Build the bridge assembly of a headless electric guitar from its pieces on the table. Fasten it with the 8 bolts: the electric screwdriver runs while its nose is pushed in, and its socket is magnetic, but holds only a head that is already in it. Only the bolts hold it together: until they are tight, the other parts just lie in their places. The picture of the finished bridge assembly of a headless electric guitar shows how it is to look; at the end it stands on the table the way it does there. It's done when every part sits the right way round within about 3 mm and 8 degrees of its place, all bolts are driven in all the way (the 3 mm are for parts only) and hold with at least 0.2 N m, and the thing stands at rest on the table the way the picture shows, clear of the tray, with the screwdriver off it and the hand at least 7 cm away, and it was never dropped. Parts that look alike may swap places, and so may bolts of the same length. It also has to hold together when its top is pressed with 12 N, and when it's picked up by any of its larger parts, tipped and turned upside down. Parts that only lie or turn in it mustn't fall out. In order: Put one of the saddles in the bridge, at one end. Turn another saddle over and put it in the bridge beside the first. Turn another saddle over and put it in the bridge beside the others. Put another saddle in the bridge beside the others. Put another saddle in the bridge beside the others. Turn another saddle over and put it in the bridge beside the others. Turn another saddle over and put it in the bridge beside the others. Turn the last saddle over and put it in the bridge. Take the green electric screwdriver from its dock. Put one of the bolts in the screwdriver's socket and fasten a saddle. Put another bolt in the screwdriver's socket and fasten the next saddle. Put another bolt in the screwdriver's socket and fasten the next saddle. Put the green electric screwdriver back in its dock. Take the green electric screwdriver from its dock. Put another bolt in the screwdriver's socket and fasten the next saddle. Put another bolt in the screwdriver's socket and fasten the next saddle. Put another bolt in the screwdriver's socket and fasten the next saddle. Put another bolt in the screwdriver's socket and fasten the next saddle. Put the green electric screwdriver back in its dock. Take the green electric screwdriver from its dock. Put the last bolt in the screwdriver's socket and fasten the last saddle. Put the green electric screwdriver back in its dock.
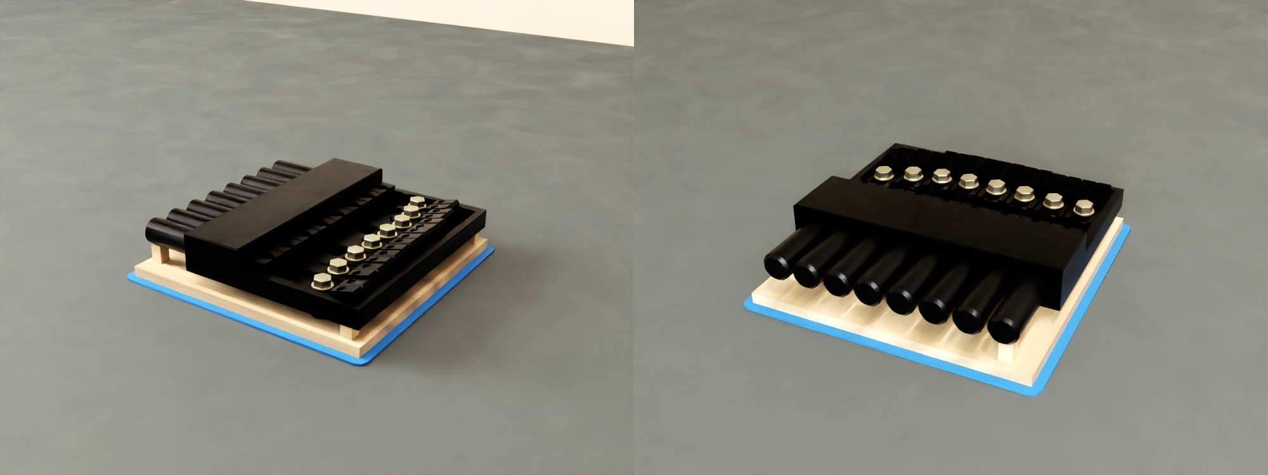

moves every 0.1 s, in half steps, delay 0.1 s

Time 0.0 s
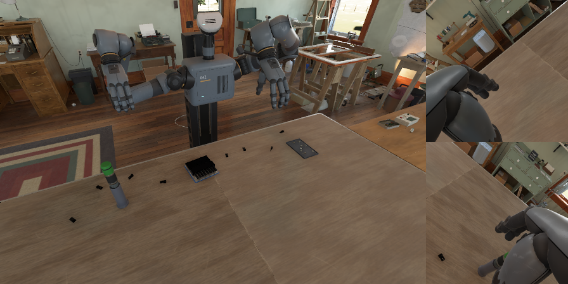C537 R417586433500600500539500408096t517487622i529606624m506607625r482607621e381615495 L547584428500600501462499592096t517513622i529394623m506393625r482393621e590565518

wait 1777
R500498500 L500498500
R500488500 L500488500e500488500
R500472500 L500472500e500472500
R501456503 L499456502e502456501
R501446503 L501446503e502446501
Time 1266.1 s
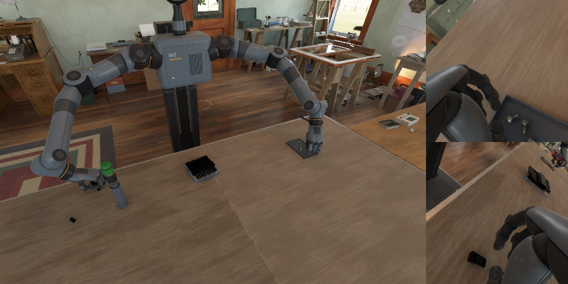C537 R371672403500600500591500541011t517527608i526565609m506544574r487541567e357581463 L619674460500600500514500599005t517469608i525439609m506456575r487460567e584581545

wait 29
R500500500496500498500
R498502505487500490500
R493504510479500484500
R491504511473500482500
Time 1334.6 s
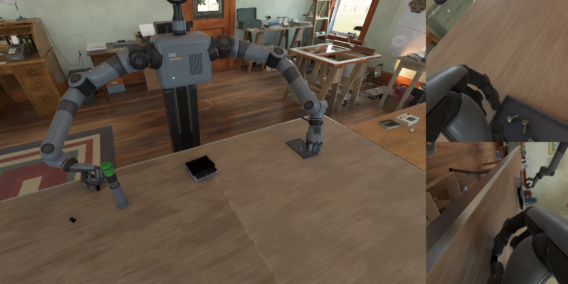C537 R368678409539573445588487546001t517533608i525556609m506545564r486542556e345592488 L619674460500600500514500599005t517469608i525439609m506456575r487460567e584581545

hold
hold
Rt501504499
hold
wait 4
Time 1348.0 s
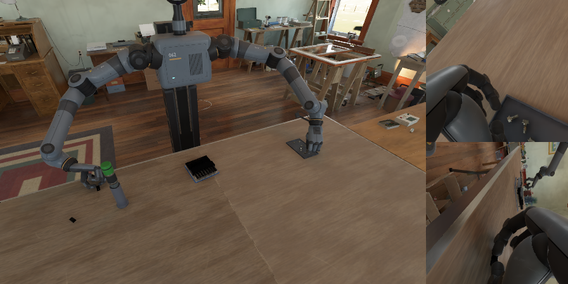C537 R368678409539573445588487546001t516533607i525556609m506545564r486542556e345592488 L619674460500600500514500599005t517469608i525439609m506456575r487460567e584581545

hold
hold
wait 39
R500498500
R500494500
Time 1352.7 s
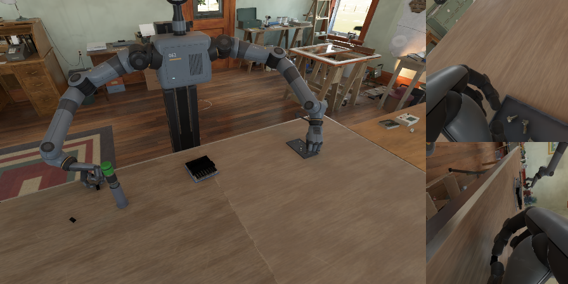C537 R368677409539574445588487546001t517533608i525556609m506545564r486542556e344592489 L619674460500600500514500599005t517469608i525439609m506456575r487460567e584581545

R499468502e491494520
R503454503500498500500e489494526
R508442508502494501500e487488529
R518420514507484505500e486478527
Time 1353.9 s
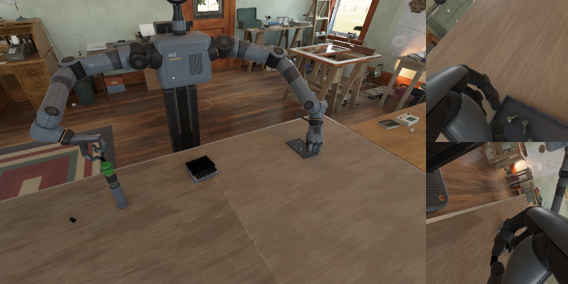C537 R381642418541588474566491575001t517533608i525556609m506545564r486542556e340574490 L619674460500600500514500599005t517469608i525439609m506456575r487460567e584581545

R538482508510468517500
R539490506507468518500
R539496506505468518500e520506459
R540498504504468519500
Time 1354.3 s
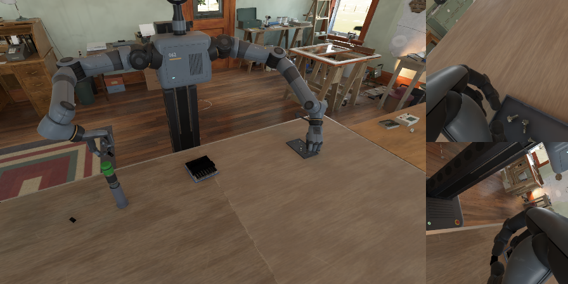C537 R389638420533594489547494588001t517533608i525556609m506545564r486542556e343573482 L619674460500600500514500599005t517469608i525439609m506456575r487460567e584581545

R540498503504468519500
R540500503503468519500
R541500501500468520500
R541500501500468520500e530508457
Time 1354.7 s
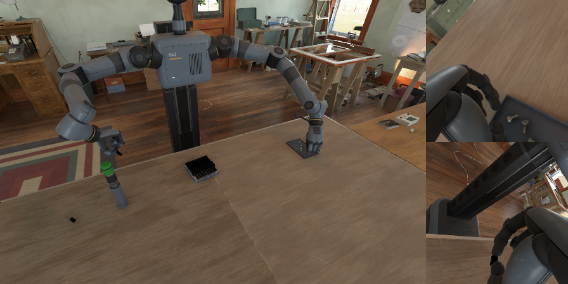C537 R397638421521598499526496597001t517533608i525556609m506545564r486542556e348578473 L619674460500600500514500599005t517469608i525439609m506456575r487460567e584581545

R542498499500468520500e534494454
R539496500497470521500i500495497e534492458
R541498501496470520500e535498461
R539502500495468517500e537502462
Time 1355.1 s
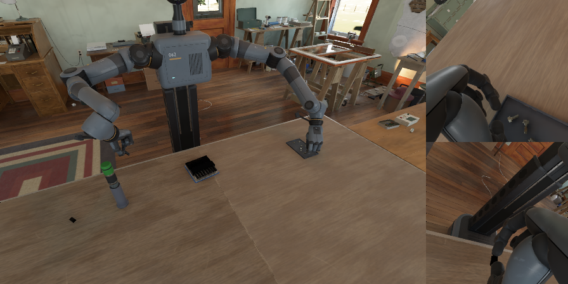C537 R405637420506600501503499600001t517533608i525556609m506545564r486542556e355578464 L620674460500600500514500599005t517469608i525439609m506456575r487460567e584580545

R541500496495468517500e539498462
R541500496494468519500e541492461
R541500496492470518500e541486461
R541500496490468517500e542482464
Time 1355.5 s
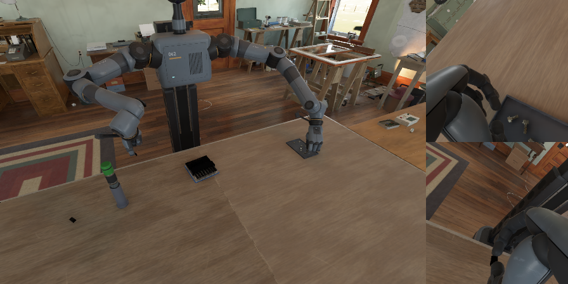C537 R413637420492600497479501598001t517533608i525556609m506545564r486542556e364578456 L619674460500600500514500599005t517469608i525439609m506456575r487460567e583580544

R541498496488468517500e543480467
R541500496488468517500e542484468
R538502497489468515500e543486471
R537500495487468514500e542482475
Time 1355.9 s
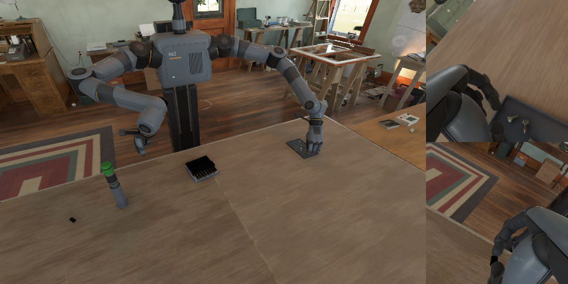C537 R422637418481597486456504590001t517533608i525556609m506545564r486542556e373574448 L619674460500600500514500599005t517469608i525439609m506456575r487460567e584581545

R538498493485470513500e544472476
R537500495485470513500e545472476
R538500493484468512500e546470479
R538504493484468511500e546474481
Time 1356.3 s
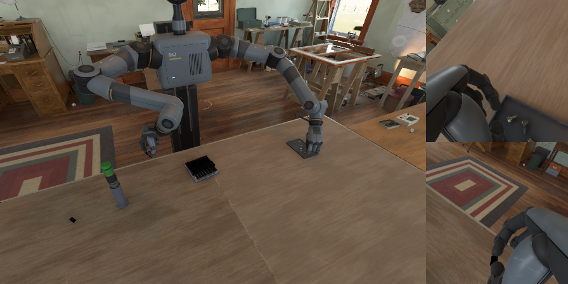C537 R430637416476593472436507577001t517533608i525556609m506545564r486542556e383569443 L619674460500600500514500599005t517469608i525439609m506456575r487460567e584581545

R537510495484468511500e546480485
R536520494483468510500e546488485
R536528492482468507500e550488487
R536538492482468507500e553490489
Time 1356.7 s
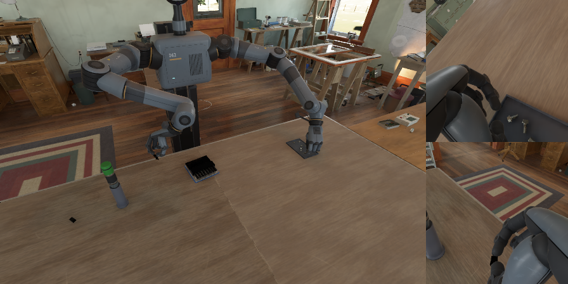C537 R438639414477586455419509558001t517533608i525556609m506545564r486542556e393565439 L620674460500600500514500599005t517469608i525439609m506456575r487460567e584581545

R536542492481468504500e561486490
R536550492481468504500e560496494 Le501502503
R536558492481468504500
R534574493481470503500t502504499
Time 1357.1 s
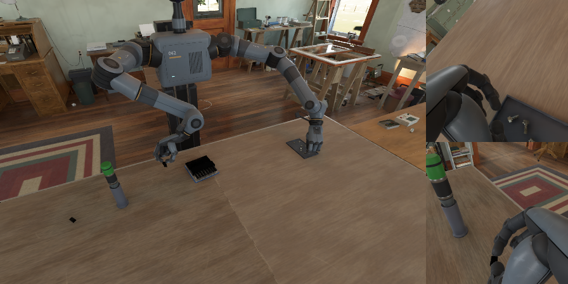C537 R446648411486578439407511536001t517533608i525556609m506545564r486542556e406563437 L620674459500600500514500599005t517469608i525439609m506456575r487460567e583580544

R531580494483472499500
R518578499489480500500
R508564501494490499500
R504546502t501505498i500495497
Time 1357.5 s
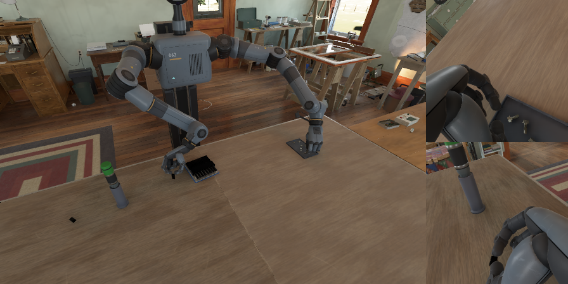C537 R453664410497570429402512516001t517532608i525555608m506545564r486542556e415573437 L619674460500600500514500599005t517469608i525439609m506456575r487460567e584581545

R499532502
hold
R499504502i500496498
hold
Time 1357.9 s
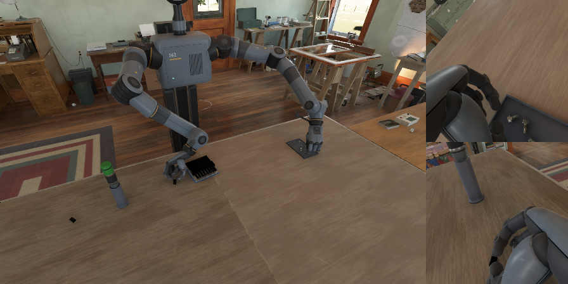C537 R453671410498569428402513515001t517532608i525555608m506545564r486542556e417579438 L619674460500600500514500599005t517469608i525439609m506456575r487460567e584581545

hold
hold
hold
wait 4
R501502498
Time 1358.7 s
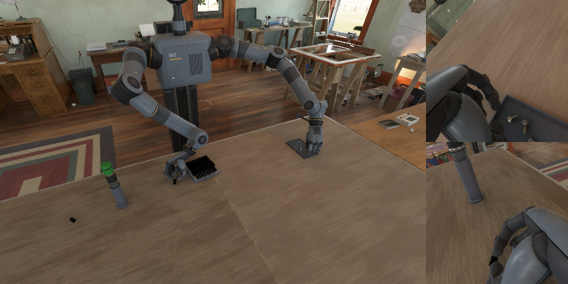C537 R453671410498569428402513515001t517532608i525555608m506545564r486542556e417579438 L619674460500600500514500599005t517469608i525439609m506456575r487460567e584581545

R501506498
R500508500
R500506500
R500504500
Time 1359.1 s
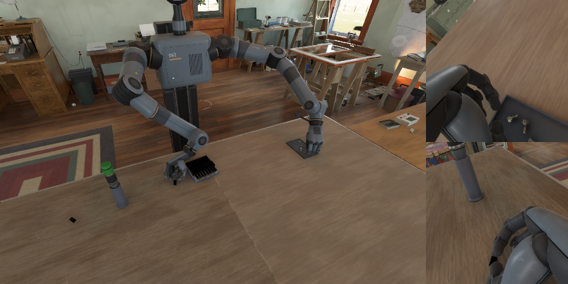C537 R453672410498569428402513515001t517532608i525555608m506545564r486542556e417579438 L619674460500600500514500599005t517469608i525439609m506456575r487460567e584581545

R500504500
R500504500t500506497
R502504501
R500504500i500496499
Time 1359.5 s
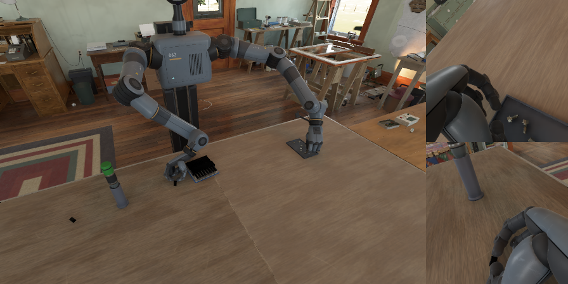C537 R453673410498569428402513515001t517532608i525555608m506545564r486542556e417580439 L619674460500600500514500599005t517469608i525439609m506456575r487460567e584581545

R500500500
hold
hold
hold
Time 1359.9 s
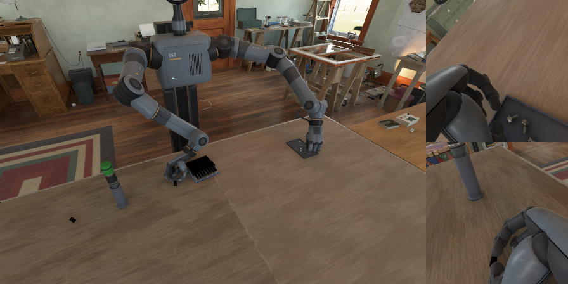C537 R453673410498569428402513515001t516533608i525555609m506545564r486542556e418580439 L619674460500600500514500599005t517469608i525439609m506456575r487460567e584581545

hold
hold
hold
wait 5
R500502504
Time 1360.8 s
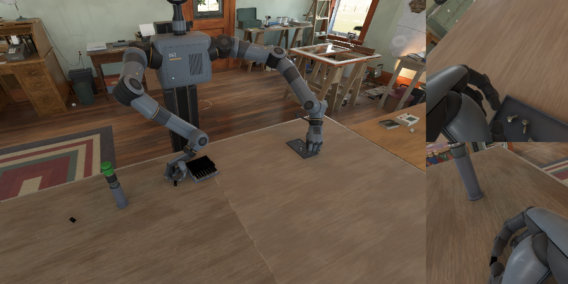C537 R453673410498569428402513515001t516533608i525555609m506545564r486542556e418580439 L619674460500600500514500599005t517469608i525439609m506456575r487460567e584581545

R500502509
R499504513
R500504511
R500504511t502505498
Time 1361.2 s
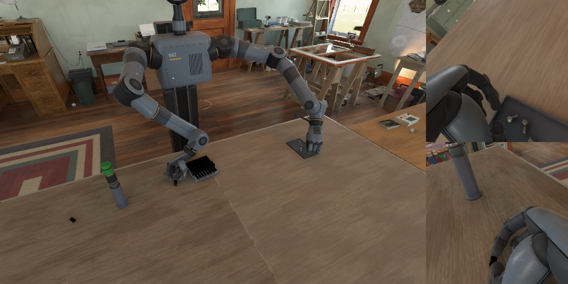C537 R453674411498569428402513515001t516533608i525555609m506545564r486542556e418580439 L619674460500600500514500599005t517469608i525439609m506456575r487460567e584581545

R500504509t501504498i500497498
Rt500501500i500499500
Rt500499500i500501500
Rt500498500i500502500
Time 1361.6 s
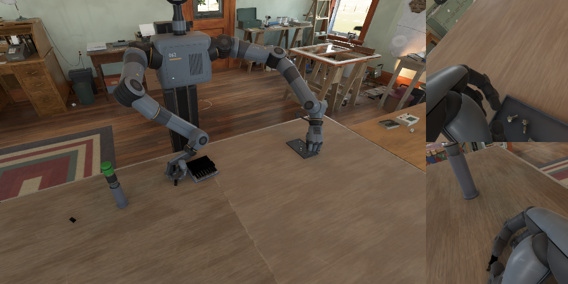C537 R453675413498569428402513515001t517533608i525555609m506545564r486542556e418581439 L619674460500600500514500599005t517469608i525439609m506456575r487460567e584581545

Rt500497500i500503500
Rt500496500i501506500m500500502r500499502
Rt500494501i501508500m500499505r500499505
Rt501497500m500500506r500499505
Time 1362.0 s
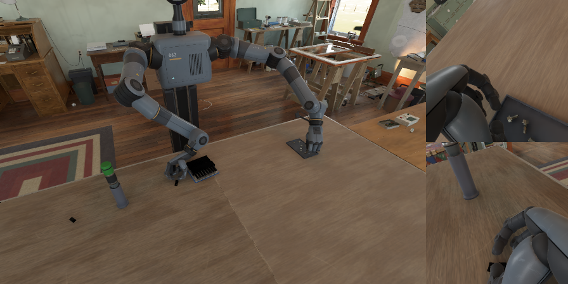C537 R453675413498569428402513515005t517530608i525558609m506545564r487542557e418581439 L619674460500600500514500599005t517469608i525439609m506456575r487460567e584581545

Rm500500506r500499506
Rm500500506r500499505
Rr500499504
Rm500500503r500500503
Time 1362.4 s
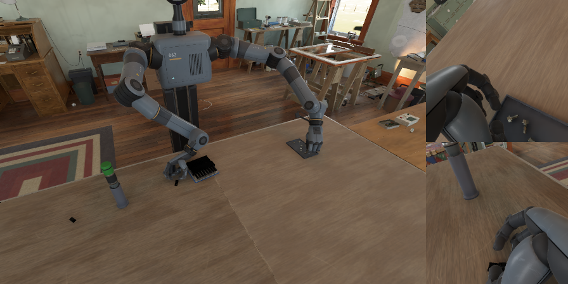C537 R453674413498569428402513515011t517527608i526565609m506544572r487540564e418581439 L619674460500600500514500599005t517469608i525439609m506456575r487460567e584581545

R500498500
R500492500m500500501
R500484500
R499474502
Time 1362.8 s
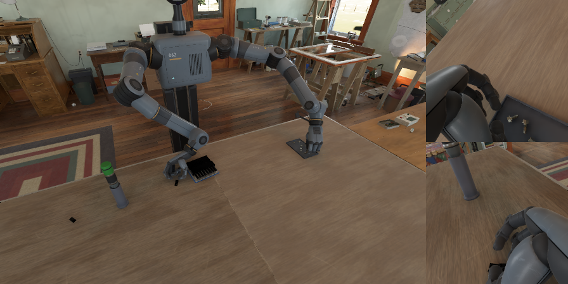C537 R453673413498569428402513515011t517527608i526565609m506544575r487540567e418581439 L619674460500600500514500599005t517469608i525439609m506456575r487460567e584581545

R499470502
R500480500
hold
hold
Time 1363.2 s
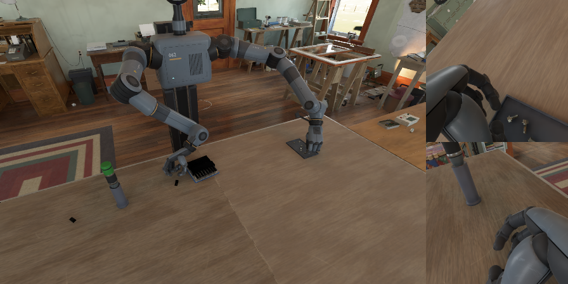C537 R454669413499569428402513515011t517527608i526565609m506544575r487540567e416577438 L619674460500600500514500599005t517469608i525439609m506456575r487460567e584581545

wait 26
R500498500
R500490500503504499500
R503478499507512499500
R503474499511522500500
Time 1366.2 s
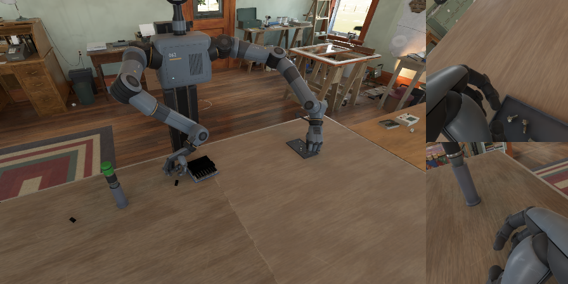C537 R453668413498570428402513516011t517527608i526565609m506544575r487540567e416577438 L619674460500600500514500599005t517469608i525439609m506456575r487460567e584581545

R505478498513528499500
R507482499517532497500
R505486498517532497500
R503490497517532497500
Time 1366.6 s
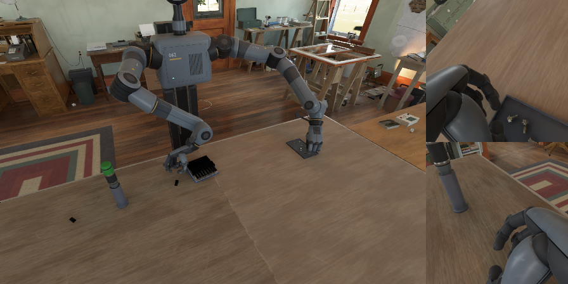C537 R454663413486576437407512535011t517527608i526565609m506544575r487540567e416575438 L619674460500600500514500599005t517469608i525439609m506456575r487460567e584581545

R505494498516532494500
R505496498514532493500
R503498497514532493500
R503498497515532491500
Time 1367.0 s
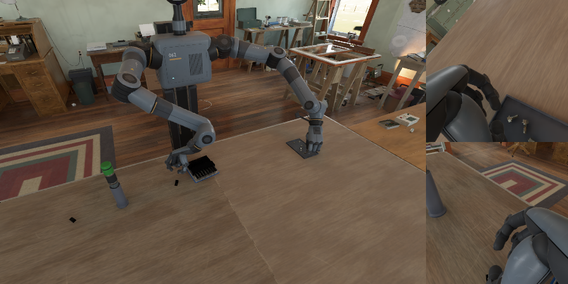C537 R455662413476584451419510558011t517527608i526565609m506544575r487540567e416577438 L619674460500600500514500599005t517469608i525439609m506456575r487460567e584581545

R502498496516532489500
R501500498513532490500
R501498498511534490500
R503498499512534488500
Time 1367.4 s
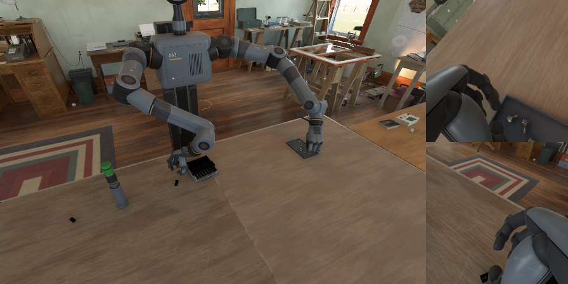C537 R455662413471590467436508576011t517527608i526565609m506544575r487540567e416579438 L619674460500600500514500599005t517469608i525439609m506456575r487460567e584581545

R501500498512532488500e491500500
R501500498510532487500
R502498496508532486500
R501500498508532486500
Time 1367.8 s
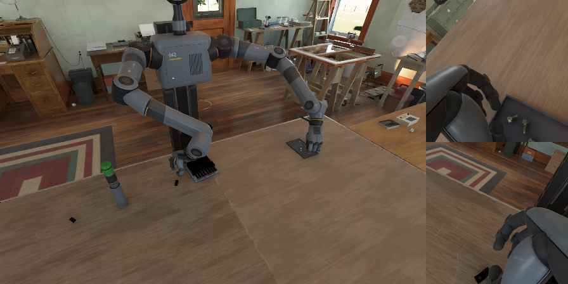C537 R456662414473595481457506590011t517527608i526565609m506544575r487540567e414579438 L619674460500600500514500599005t517469608i525439609m506456575r487460567e584581545

R500500500509532484500
R500500500507532484500
R498500499505532485500
R498508499505532485500
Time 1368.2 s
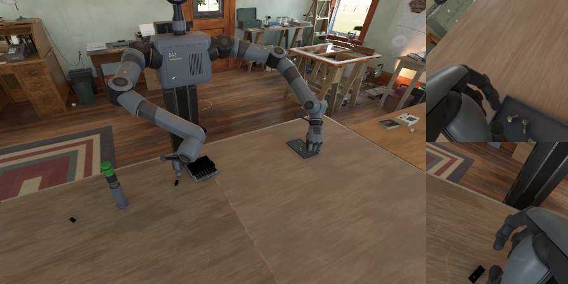C537 R456662414481598493481504598011t517527608i526565609m506544575r487540567e409580438 L619674460500600500514500599005t517469608i525439609m506456575r487460567e584581545

R498514499505532483500
R498522499503532484500e470508504
R498526499501532483500
R498534504502526486500
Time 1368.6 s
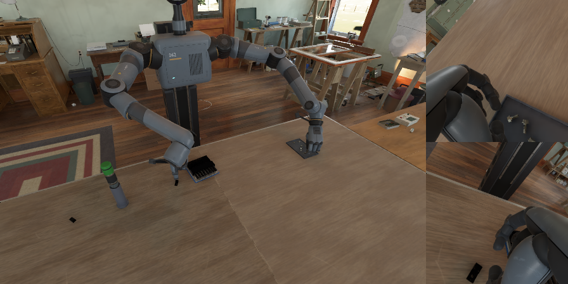C537 R457665414492600499505502600011t517527608i526565609m506544575r487540567e402582439 L619674460500600500514500599005t517469608i525439609m506456575r487460567e584581545

R498538504500518489500
R499528502501510494500
R500512500
hold
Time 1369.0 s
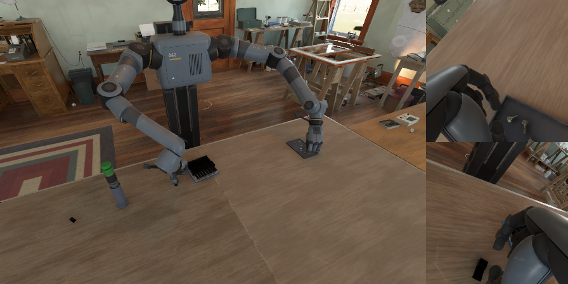C537 R456672415499600500520500598011t517527608i526565609m506544575r487540567e399586441 L619674460500600500514500599005t517469608i525439609m506456575r487460567e584581545

hold
hold
hold
hold
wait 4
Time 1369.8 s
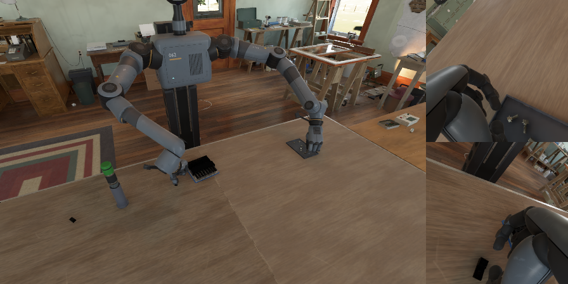C537 R457672414500600501520500598011t517527608i526565609m506544575r487540567e399586441 L619674460500600500514500599005t517469608i525439609m506456575r487460567e584581545

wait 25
R500502500500502500500t500501499i500499499
R497506501500504500500t500504499i500497499m500500498r500500498
R497508501500506500500t500505498i499495498m500500497r500500497
R496510500500508500500m500500497r500500497
R496510500500508500500t500499501i500502501m500500502r500500502
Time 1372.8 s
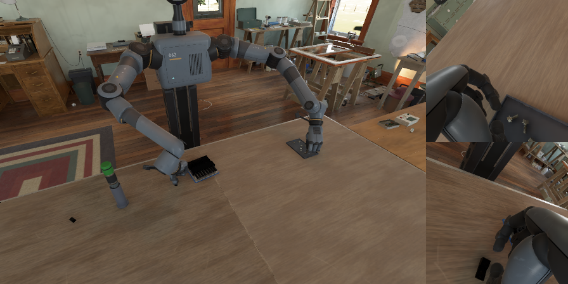C537 R456674415500600501523500597005t517531606i525561608m506544573r487541565e398587441 L619674460500600500514500599005t517469608i525439609m506456575r487460567e584581545

R496510500500508500500
R498508499498506499500
R498508499
R500508500
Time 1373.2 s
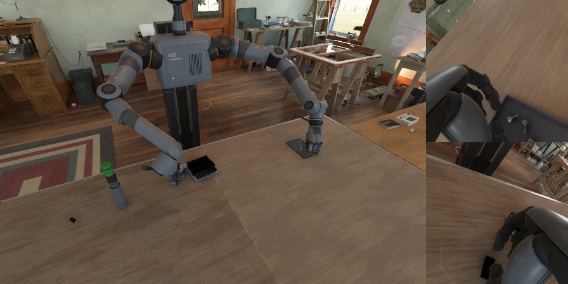C537 R456676415500600500528500596008t517530608i525564609m506544575r487541567e397588442 L619674460500600500514500599005t517469608i525439609m506456575r487460567e584581545

R500508500
R499506502
R499506502
hold
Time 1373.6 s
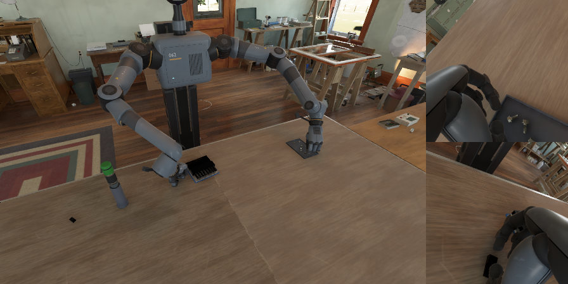C537 R456677415500600500528500596008t517529608i525564609m506544575r487541567e397588442 L619674460500600500514500599005t517469608i525439609m506456575r487460567e584581545

R499504502
hold
R500504500
R500504500
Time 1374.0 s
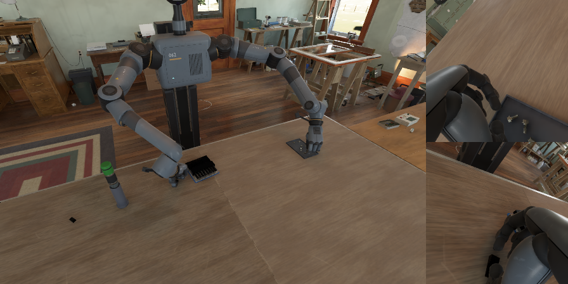C537 R456678415500600500528500596008t517529608i525564609m506544575r487541567e397589442 L619674460500600500514500599005t517469608i525439609m506456575r487460567e584581545

R500504500
R500504500
R500504500
R500500500
hold
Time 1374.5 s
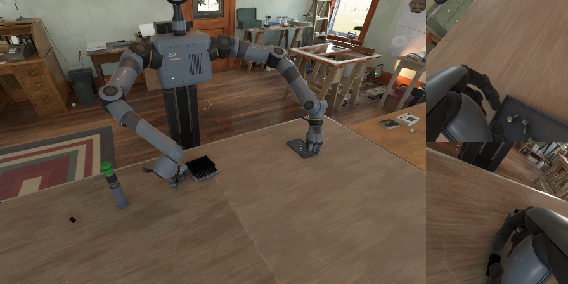C537 R456679415500600500528500596008t518530607i525564609m506544575r487541567e398589442 L619674460500600500514500599005t517469608i525439609m506456575r487460567e584581545

hold
Rt499499500
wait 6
Rt500499501
Rt500500501i500498500
Rt500504500i499495500
hold
R500502500i499495500
Rt500502500i499495500
